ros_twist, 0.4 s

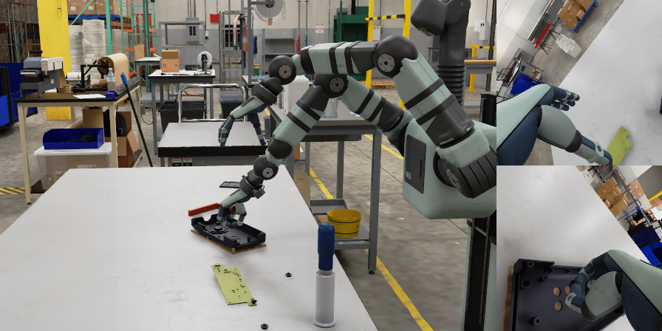R 587 -186 52, 0 0 -100, 96 -26 0, 0, tips 15 32 90, 16 46 91, 5 37 54, -9 36 48. L 562 -19 328, 0 0 -100, -100 0 0, 81, tips 13 10 103, 18 -89 104, 3 -89 105, -11 -90 102. Base. Camera 638 1429 589, -6 -97 -22, -100 6 -1

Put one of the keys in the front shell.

right_twist: {linear: {x: -0.002, y: 0.001, z: -0.076}, angular: {x: 0.00, y: 0.00, z: 0.00}}
right_gripper: {position: 0.000}
right_thumb: {thumb_x: 0.000, thumb_y: 0.000, thumb_z: 0.000}
right_index: {index_x: 0.000, index_y: 0.000, index_z: 0.000}
right_middle: {middle_x: 0.000, middle_y: 0.000, middle_z: 0.000}
right_ring: {ring_x: 0.000, ring_y: 0.000, ring_z: 0.000}
left_twist: {linear: {x: 0.000, y: 0.000, z: 0.000}, angular: {x: 0.00, y: 0.00, z: 0.00}}
left_gripper: {position: 0.081}
left_thumb: {thumb_x: 0.000, thumb_y: 0.000, thumb_z: 0.000}
left_index: {index_x: 0.000, index_y: 0.000, index_z: 0.000}
left_middle: {middle_x: 0.000, middle_y: 0.000, middle_z: 0.000}
left_ring: {ring_x: 0.000, ring_y: 0.000, ring_z: 0.000}
cmd_vel: {linear: {x: 0.000, y: 0.000}, angular: {z: 0.000}}
